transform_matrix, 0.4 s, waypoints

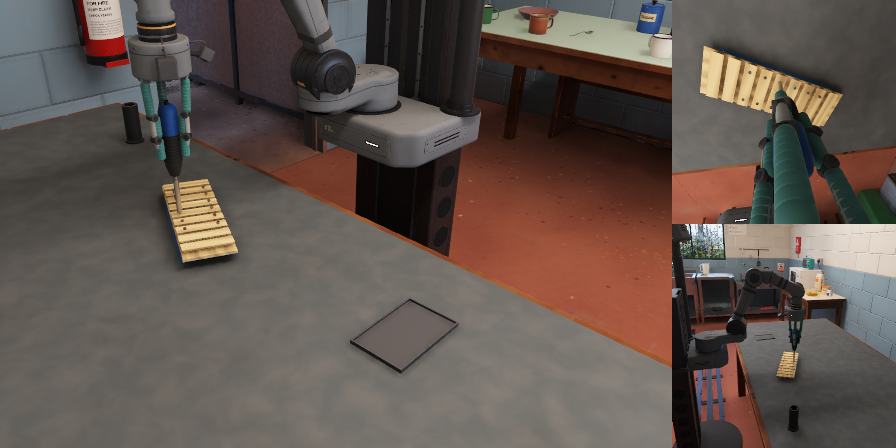R 538 -49 169, 0 0 -100, 62 -79 0, 34. Base. Camera 1081 915 612, -62 -61 -49, -71 71 1
matrix: 0.786 0.618 0.001 0.538 0.618 -0.786 0.000 -0.049 0.001 0.000 -1.000 0.169; gripper: 0.034
base: 0.000 0.000 0.000

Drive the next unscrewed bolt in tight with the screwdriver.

matrix: 0.786 0.618 -0.001 0.538 0.618 -0.786 0.000 -0.049 -0.001 -0.001 -1.000 0.163; gripper: 0.020
